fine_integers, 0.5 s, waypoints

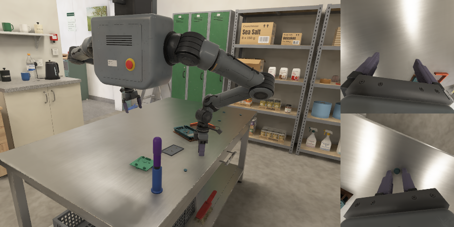R 278 -222 12, -1 -1 -100, -87 -50 1, 28. L 382 342 139, 13 -16 -98, 91 -38 18, 94. Base. Camera -740 -631 561, 82 49 -29, 52 -85 3
27848,-22165,1222,27129,-15674,-68,2787,38177,34154,13929,24516,16169,362,9400,0,0,0

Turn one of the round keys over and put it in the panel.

27807,-22243,1654,27170,-15714,36,2494,38189,34141,13971,24514,16167,366,9400,0,-1,0
